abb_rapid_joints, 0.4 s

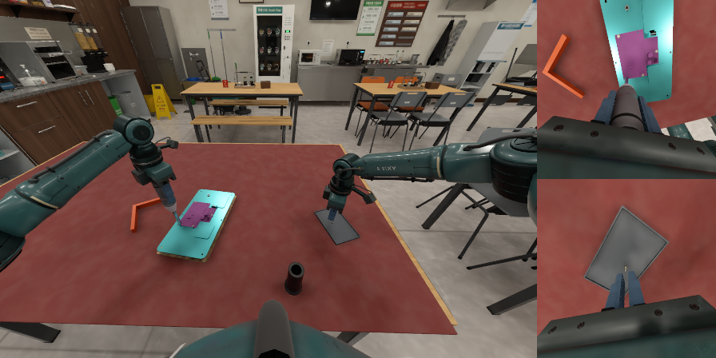R joints 98 29 -127 76 -73 60 155, 540 -214 43, 1 -1 -100, -91 42 -1, 9. L joints 64 49 -51 90 72 -108 0, 501 316 162, 0 -1 -100, -53 -85 1, 36. Torso joints 352. Base. Camera 115 1 532, 79 2 -61, 2 -100 0
T_ROB_R: MoveAbsJ [98.3,29.4,-127.1,76.2,-73.4,60.4,154.9], vmax, fine, tool0;
T_ROB_R: g_MoveTo 8.6;
T_ROB_L: MoveAbsJ [63.6,49.0,-50.6,89.8,72.3,-108.0,0.0], vmax, fine, tool0;
T_ROB_L: g_MoveTo 36.0;
Set_torso [351.6];
Set_base [0.0,0.0,0.0];

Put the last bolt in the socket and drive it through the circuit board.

T_ROB_R: MoveAbsJ [98.2,28.8,-126.8,75.5,-73.1,60.8,154.8], vmax, fine, tool0;
T_ROB_R: g_MoveTo 9.3;
T_ROB_L: MoveAbsJ [63.0,49.1,-50.9,89.9,71.8,-107.3,-0.1], vmax, fine, tool0;
T_ROB_L: g_MoveTo 0.2;
Set_base [0.0,0.1,0.0];
